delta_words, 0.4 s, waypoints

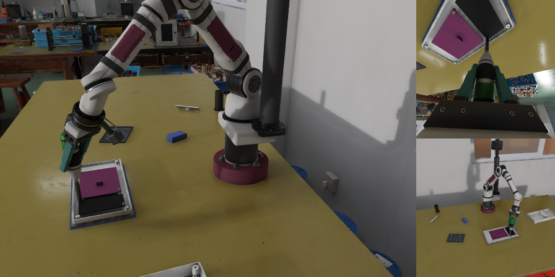R -336 408 768, -45 87 21, -43 0 -90, 37. Camera 1303, 0 41 91, 100 0 0

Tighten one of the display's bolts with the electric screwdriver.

R down 3 tipaway 0 close 37
